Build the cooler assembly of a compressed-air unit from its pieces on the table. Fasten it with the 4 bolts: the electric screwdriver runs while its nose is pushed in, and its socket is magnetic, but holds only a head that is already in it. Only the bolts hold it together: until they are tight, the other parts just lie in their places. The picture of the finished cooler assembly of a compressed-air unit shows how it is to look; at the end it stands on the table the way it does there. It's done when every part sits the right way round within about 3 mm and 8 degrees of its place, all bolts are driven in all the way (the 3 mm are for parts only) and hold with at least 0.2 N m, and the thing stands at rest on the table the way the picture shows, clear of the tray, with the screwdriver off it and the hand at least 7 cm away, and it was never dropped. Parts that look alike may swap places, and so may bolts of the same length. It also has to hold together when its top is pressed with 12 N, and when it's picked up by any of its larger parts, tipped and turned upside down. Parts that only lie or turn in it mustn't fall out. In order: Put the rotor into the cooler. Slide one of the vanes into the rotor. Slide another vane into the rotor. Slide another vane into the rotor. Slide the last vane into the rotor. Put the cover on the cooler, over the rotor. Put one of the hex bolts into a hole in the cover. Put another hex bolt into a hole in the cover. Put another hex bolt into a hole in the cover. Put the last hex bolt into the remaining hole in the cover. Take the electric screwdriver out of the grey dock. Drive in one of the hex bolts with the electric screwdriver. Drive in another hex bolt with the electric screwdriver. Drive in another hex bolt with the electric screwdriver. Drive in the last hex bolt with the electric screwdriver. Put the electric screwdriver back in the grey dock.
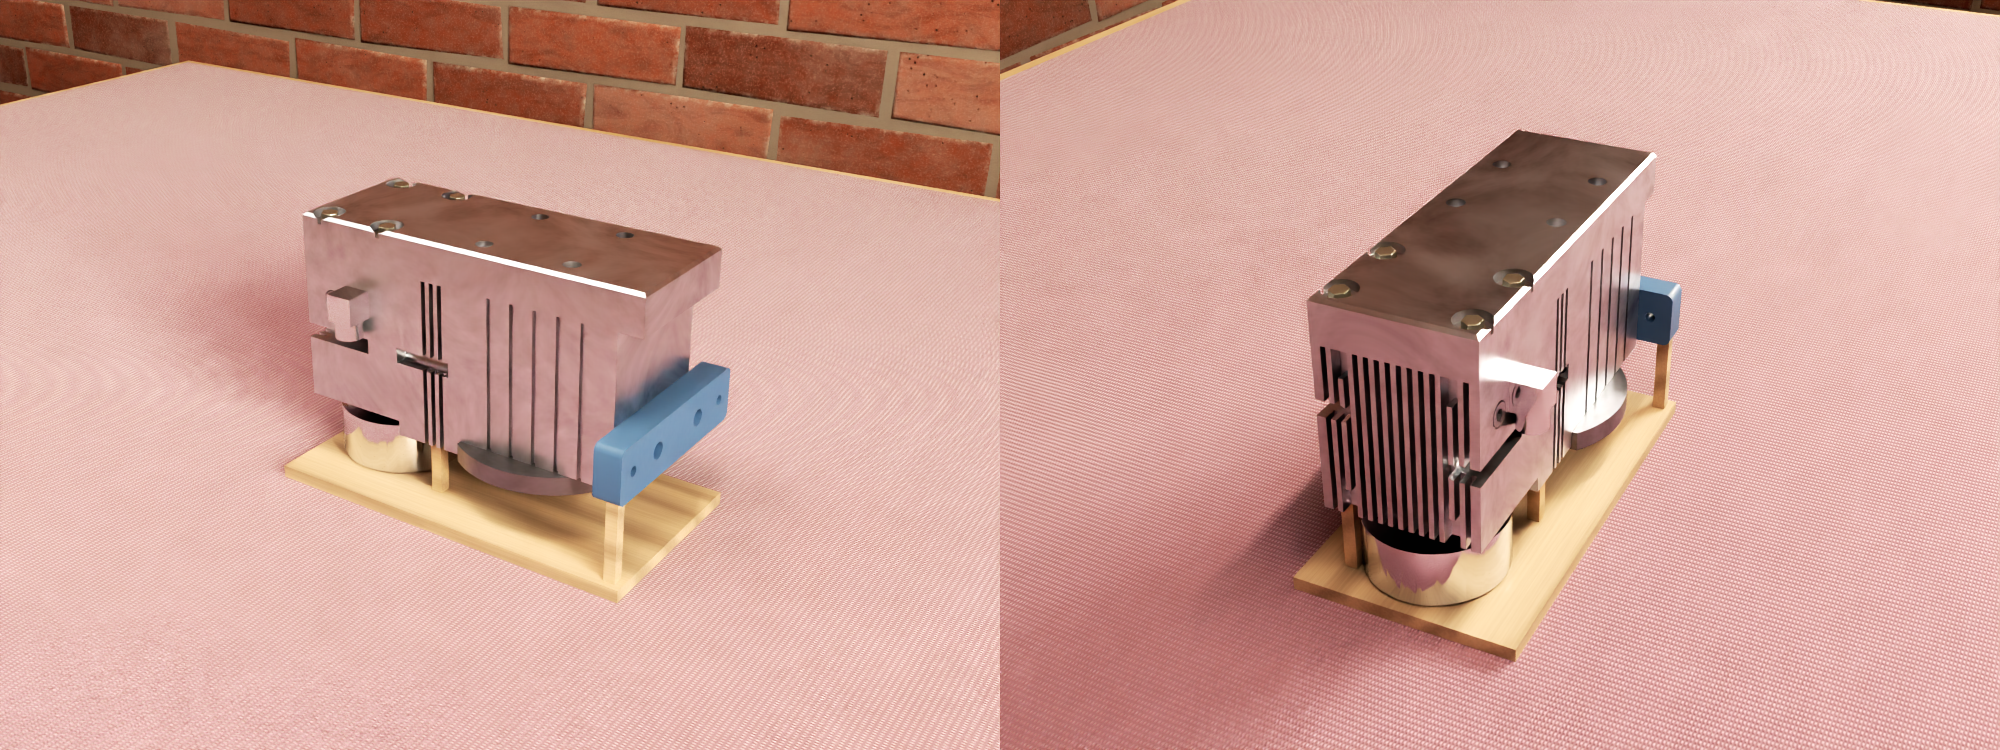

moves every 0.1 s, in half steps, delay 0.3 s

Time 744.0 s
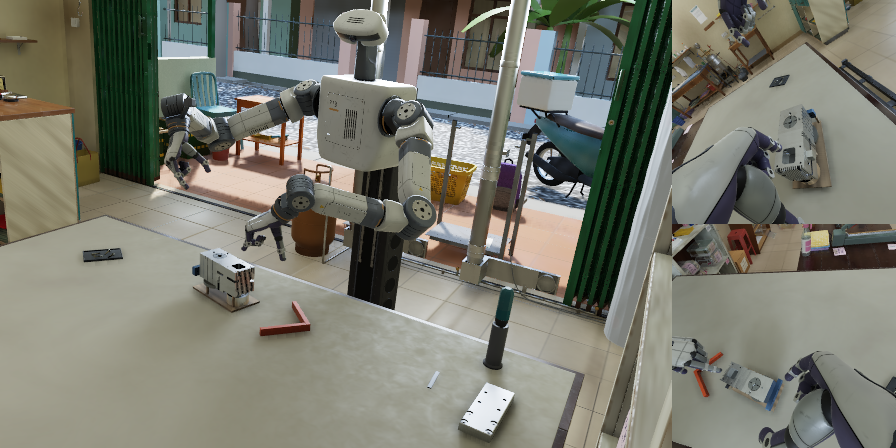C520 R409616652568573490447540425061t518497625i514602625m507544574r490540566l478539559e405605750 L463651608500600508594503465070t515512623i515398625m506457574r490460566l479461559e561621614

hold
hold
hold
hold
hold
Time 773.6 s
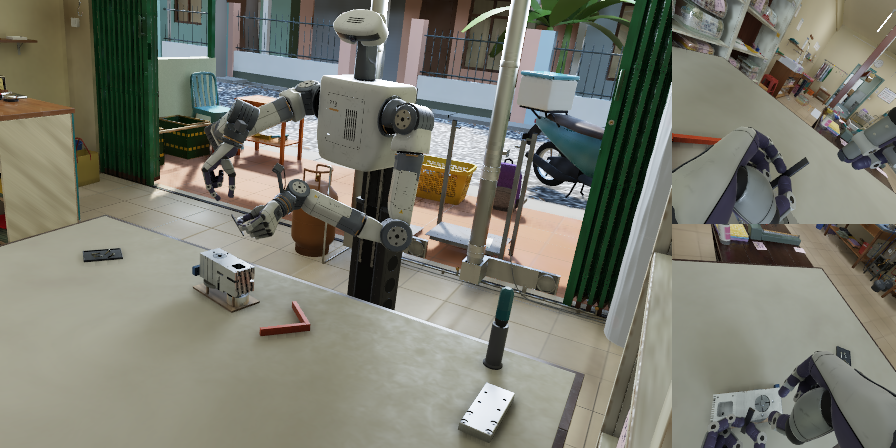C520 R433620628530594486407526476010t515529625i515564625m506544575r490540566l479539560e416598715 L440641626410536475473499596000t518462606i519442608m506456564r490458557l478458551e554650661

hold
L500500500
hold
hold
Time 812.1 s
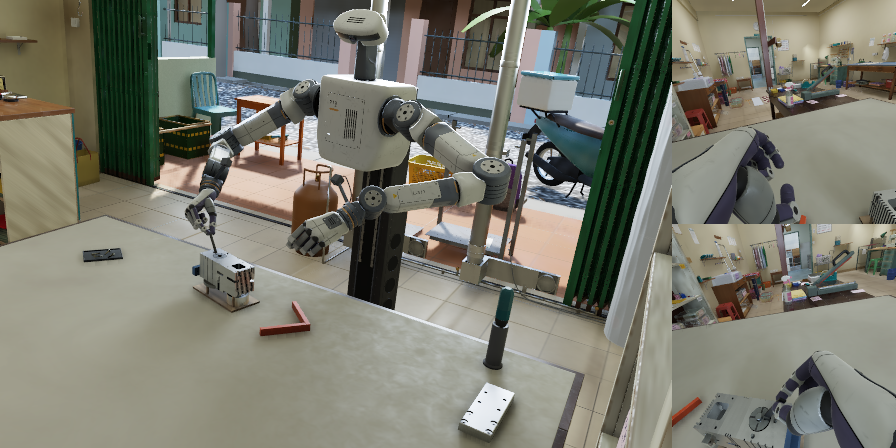C520 R422650636547569445426498433000t516541623i516554624m507545563r490543556l478542551e411615762 L485635579440579512551527582011t518472606i517435608m506457574r490460566l478461559e606591612

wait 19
R498500501499498498500
R498500501499498496500
R498500501499498496500
R501500502499498496500
R501500502499498496500
R501502502499500496500
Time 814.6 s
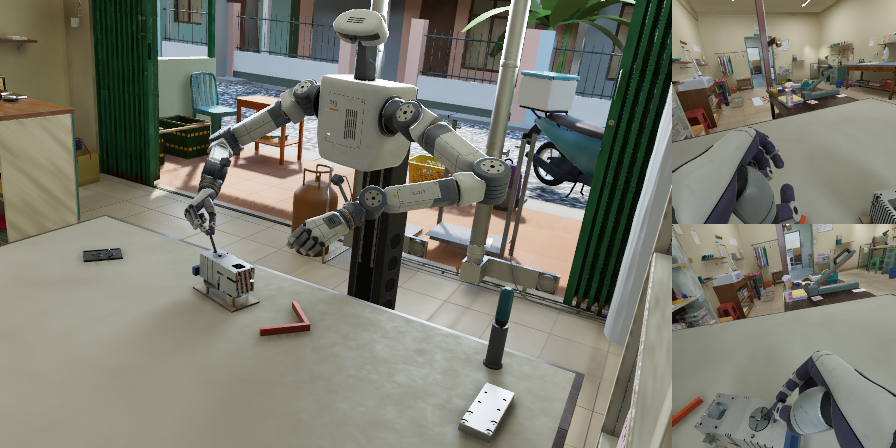C520 R422650636548569446426499433000t516541623i516554624m507545563r490543556l478542551e410614762 L485635579440579512551527582011t518472606i517435608m506457574r490460566l478461559e606591612

hold
hold
hold
hold
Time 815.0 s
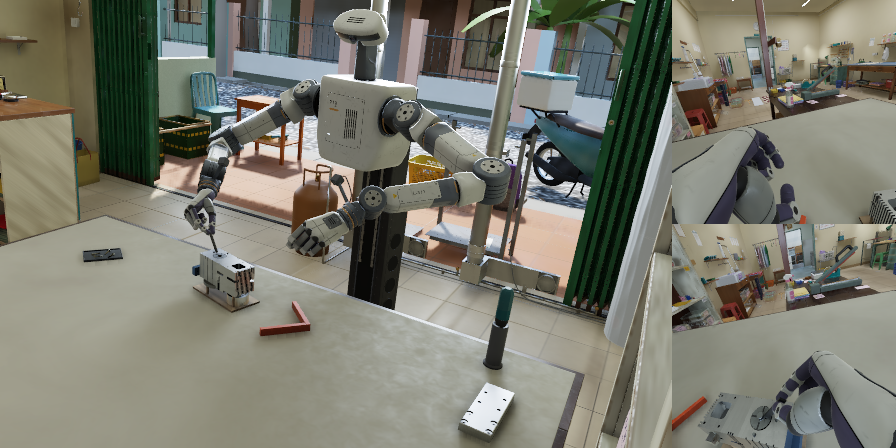C520 R422651636551567445427500432000t516541623i516554624m507545563r490543556l478542551e410614762 L485635579440579512551527582011t518472606i517435608m506457574r490460566l478461559e606591612

hold
hold
hold
hold
hold
hold
hold
hold
hold
hold
hold
hold
hold
hold
hold
hold
hold
hold
hold
Ri501493497
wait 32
Ri501493498
hold
hold
Ri501492497
Rt501508497
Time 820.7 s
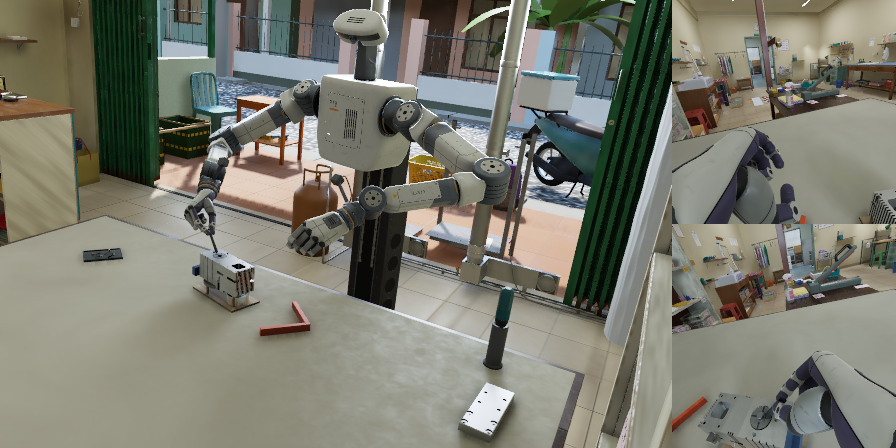C520 R422651636551567445427500432000t516542623i516555624m507545563r490543556l478542551e410614762 L485635579440579512551527582011t518472606i517435608m506457574r490460566l478461559e606591612

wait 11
R502500499
R502502499
R502504499
R500504500
R500504500
R500506500
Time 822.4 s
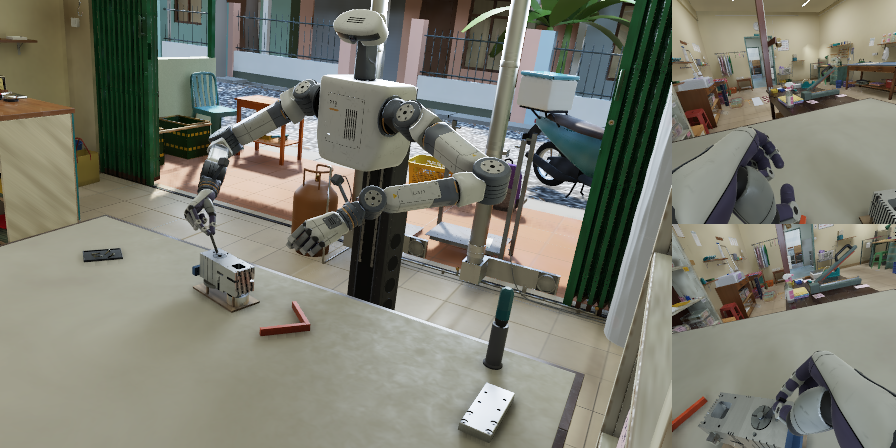C520 R422651636551567445427500432000t515542623i516555624m507545563r490543556l478542551e410614762 L485635579440579512551527582011t518472606i517435608m506457574r490460566l478461559e606591612

R500506500
R498504501
hold
hold
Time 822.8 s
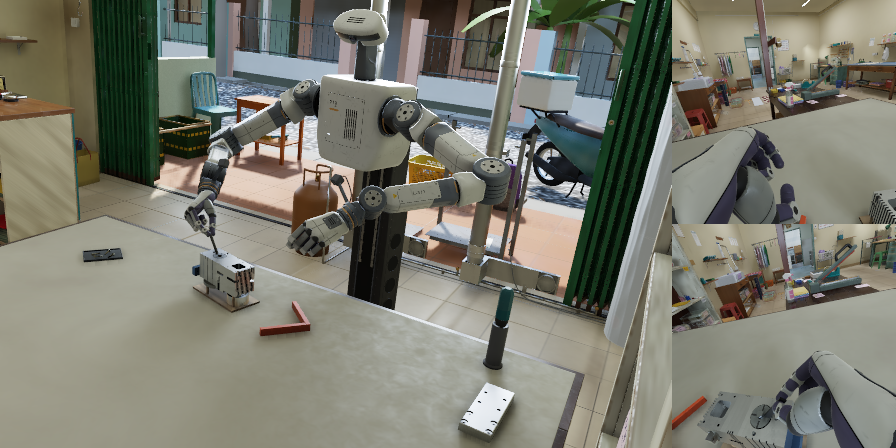C520 R422652636551567445427500432000t515542623i516555624m507545563r490543556l478542551e410614762 L485635579440579512551527582011t518472606i517435608m506457574r490460566l478461559e606591612

hold
hold
hold
hold
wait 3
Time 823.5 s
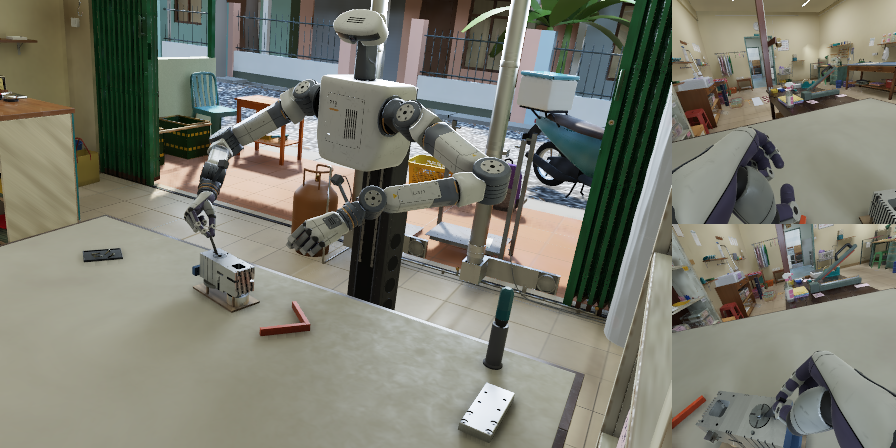C520 R422652636551567445427500432000t515542623i516555624m507545563r490543556l478542551e410614762 L485635579440579512551527582011t518472606i517435608m506457574r490460566l478461559e606591612

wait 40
Ri502491497
hold
hold
hold
hold
hold
Rt502508498
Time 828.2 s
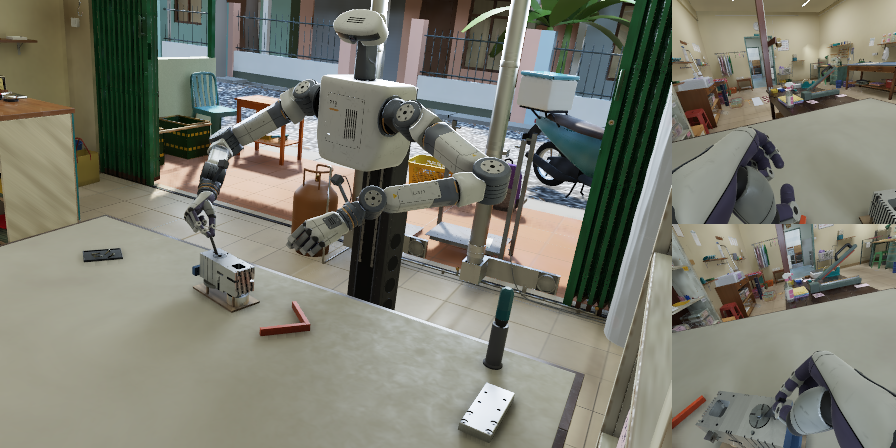C520 R422652636551567445427500432000t515541623i517554624m507545563r490543556l478542551e410614762 L485635579440579512551527582011t518472606i517435608m506457574r490460566l478461559e606591612

hold
Rt502508497
Rt502509497
hold
hold
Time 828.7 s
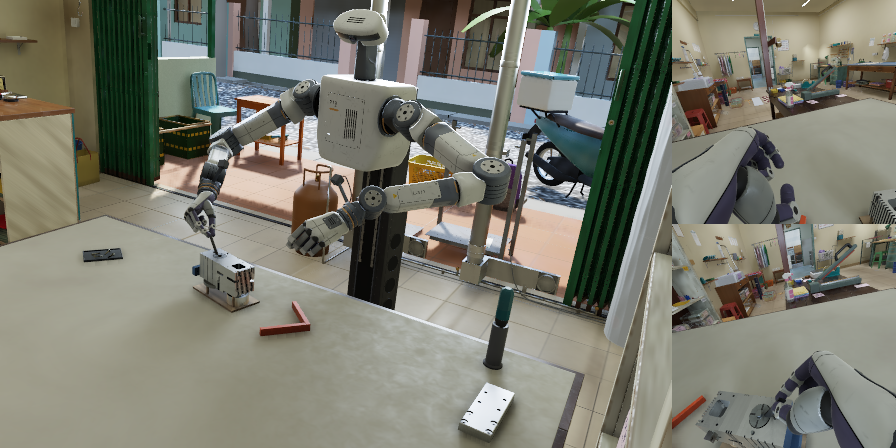C520 R422652636551567445427500432000t516541624i517554624m507545563r490543556l478542551e410614762 L485635579440579512551527582011t518472606i517435608m506457574r490460566l478461559e606591612

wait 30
Rt502509497
hold
hold
hold
hold
hold
hold
hold
hold
hold
hold
hold
hold
hold
hold
hold
hold
hold
hold
hold
hold
hold
hold
hold
hold
hold
hold
hold
hold
Rt503509497
hold
hold
Rt502509497
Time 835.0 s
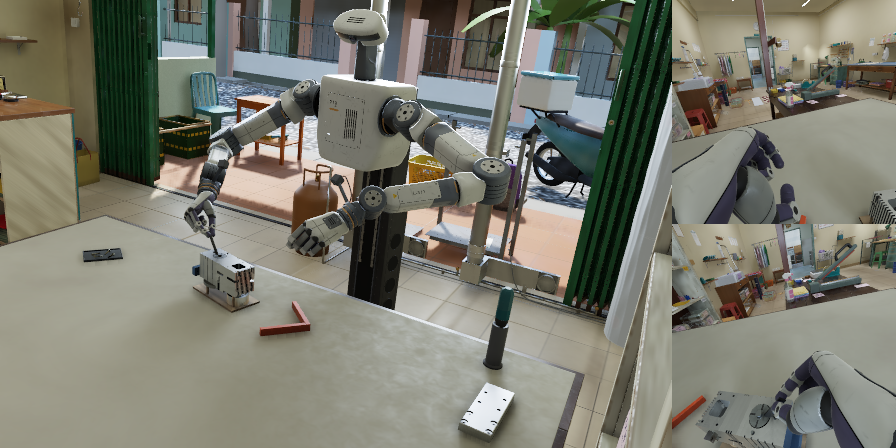C520 R422652636551567445427500432000t516541624i517554625m507545563r490543556l478542551e410614762 L485635579440579512551527582011t518472606i517435608m506457574r490460566l478461559e606591612

hold
hold
R504498499505500503500
R507496496509500508500
R508492493513502515500
